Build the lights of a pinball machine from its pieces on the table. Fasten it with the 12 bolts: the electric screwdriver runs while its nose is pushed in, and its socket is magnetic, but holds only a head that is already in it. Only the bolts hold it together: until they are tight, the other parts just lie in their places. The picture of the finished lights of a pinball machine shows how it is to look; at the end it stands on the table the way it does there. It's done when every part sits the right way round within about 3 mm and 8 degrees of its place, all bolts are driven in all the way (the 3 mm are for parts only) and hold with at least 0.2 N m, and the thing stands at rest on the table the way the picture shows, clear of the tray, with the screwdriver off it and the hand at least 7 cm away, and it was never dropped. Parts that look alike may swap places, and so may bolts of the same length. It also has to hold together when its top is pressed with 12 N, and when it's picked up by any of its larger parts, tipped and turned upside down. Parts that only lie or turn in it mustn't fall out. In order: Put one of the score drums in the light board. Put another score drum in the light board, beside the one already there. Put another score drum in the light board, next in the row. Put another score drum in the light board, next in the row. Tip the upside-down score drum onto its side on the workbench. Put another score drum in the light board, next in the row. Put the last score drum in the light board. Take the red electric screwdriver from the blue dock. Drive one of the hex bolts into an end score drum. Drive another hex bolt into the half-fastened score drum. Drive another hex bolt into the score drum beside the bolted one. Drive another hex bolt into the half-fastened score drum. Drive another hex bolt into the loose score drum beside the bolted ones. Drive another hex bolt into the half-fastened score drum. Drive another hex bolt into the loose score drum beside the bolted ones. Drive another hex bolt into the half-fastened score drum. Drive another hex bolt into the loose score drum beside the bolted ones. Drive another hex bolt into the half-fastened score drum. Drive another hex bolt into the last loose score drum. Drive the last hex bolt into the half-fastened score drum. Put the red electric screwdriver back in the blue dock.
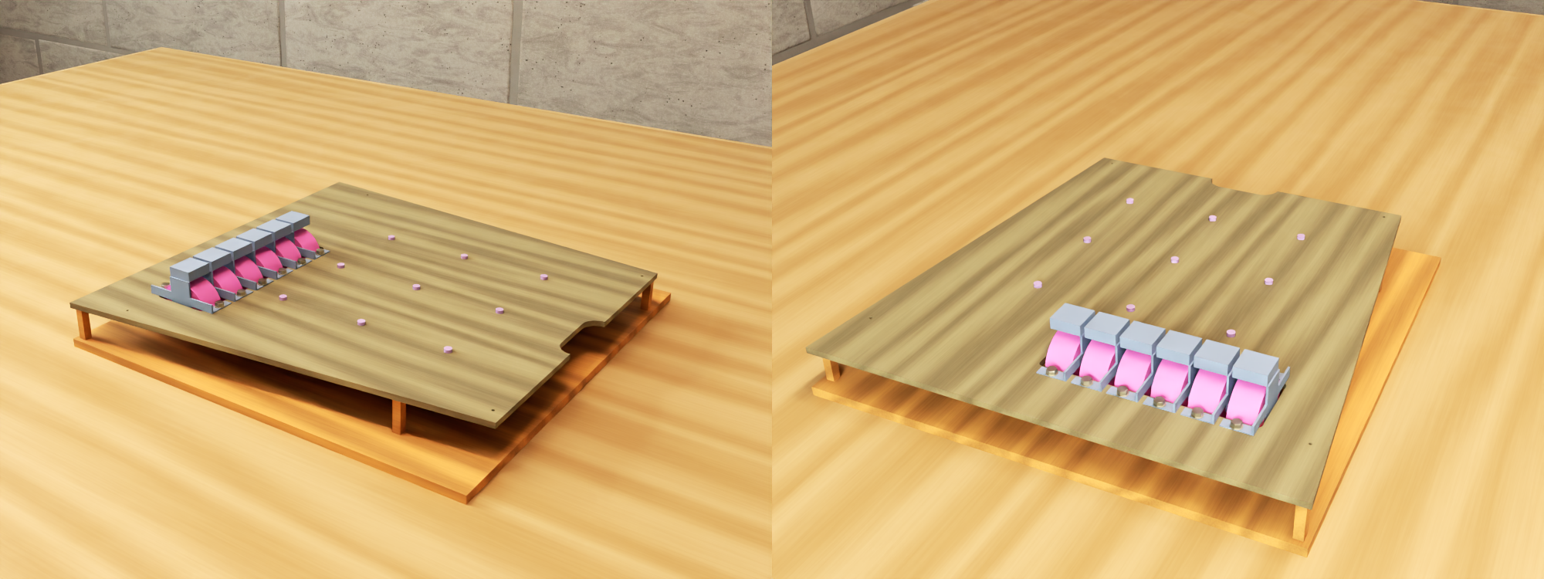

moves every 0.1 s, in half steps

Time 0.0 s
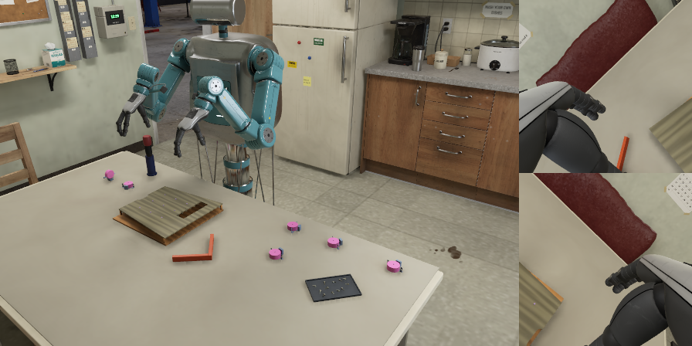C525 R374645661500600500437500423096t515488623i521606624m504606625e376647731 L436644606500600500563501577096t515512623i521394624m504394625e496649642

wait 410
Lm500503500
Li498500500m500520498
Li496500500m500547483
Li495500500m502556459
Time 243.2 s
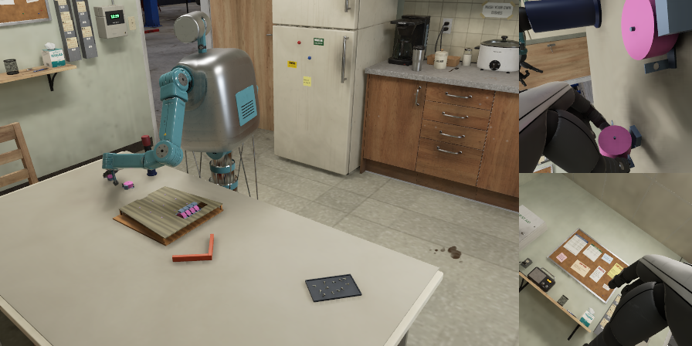C525 R359662883420548536457412520072t515487623i515605624m506544574e480666860 L320717716431559541449500414023t515482624i515430626m507457574e404670657

Lt501487498i501510497m500500497
Lt501486498i501511498
Lt501486498i501512498m500500497
Lm500500497
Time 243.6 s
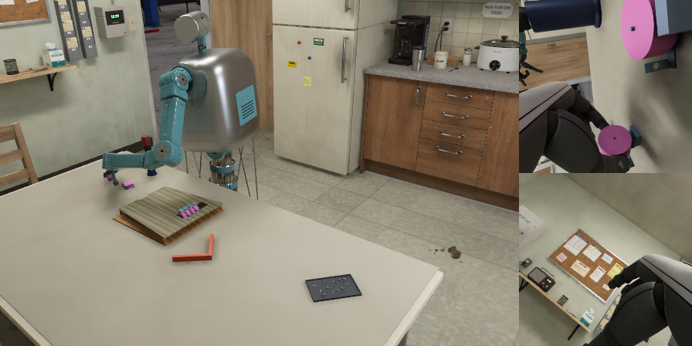C525 R359662883420548536457412520072t515487623i515605624m506544574e480666860 L319717716431559541449500414021t515480624i515431625m507456571e404670657

Lm500500497
Li502513497m500500497
Lm500500497
Lm500500497
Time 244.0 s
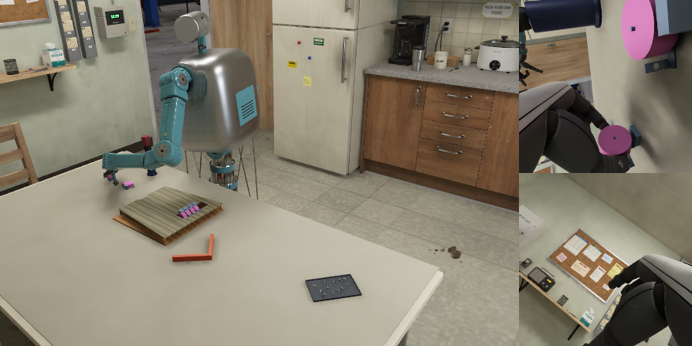C525 R359662883420548536457412520072t515487623i515605624m506544574e480666860 L319717716431559541449500414021t515479624i515431626m507456567e404670657

Lm500500497
Lm500500497
Lm500499498
hold
Lm500499499
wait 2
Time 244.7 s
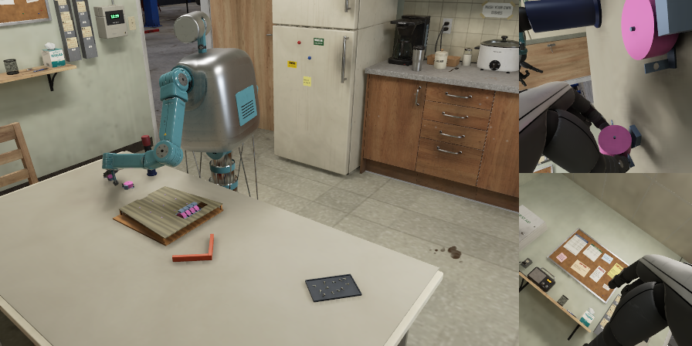C525 R359662883420548536457412520072t515487623i515605624m506544574e480666860 L319717716431559541449500414021t515479624i515431626m507455563e404670657

L500494498499498494500
L500488498498496486500
L498486498494494479500
L498490500493490471500
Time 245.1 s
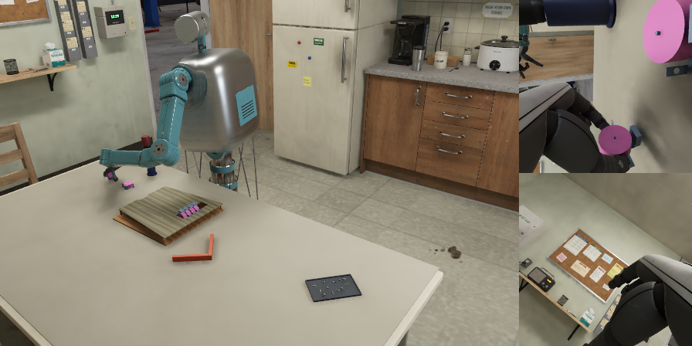C525 R359662883420548536457412520072t515487623i515605624m506544574e480666860 L320715716437568537453504412021t515479624i515431626m507455563e402668654

L496494501494488466500
L494496503494488466500
L492496501494488466500t500487497
L494496503494488466500
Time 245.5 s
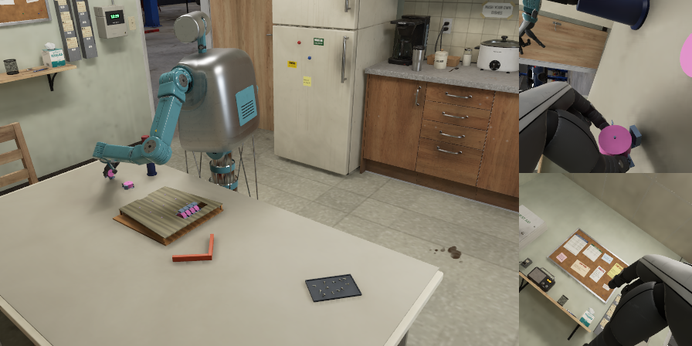C525 R359662883420548536457412520072t515487623i515605624m506544574e480666860 L319715716453584528463510408021t515479624i515431626m507455563e394665652

L494496501494488465500
L494496501494488465500
L494498501494488466500
L494500501494488466500
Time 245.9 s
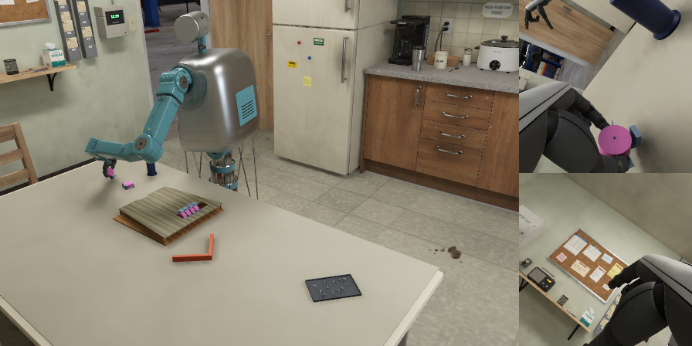C525 R359662883420548536457412520072t515487623i515605624m506544574e480666860 L319715716474594521474514404021t515479624i515431626m507455563e386662653

L494502503494488466500
L492502503494488466500
L492502501494488466500
L492504501494490466500
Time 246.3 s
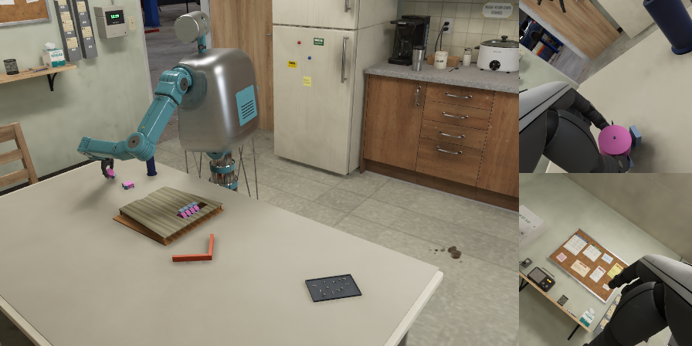C525 R359662883420548536457412520072t515487623i515605624m506544574e480666860 L318716716497599515487515402021t514479624i515431626m507455563e377662657

L494506501494490466500
L494508501494488465500t501487498
L492508501494488465500
L492508501492488467500
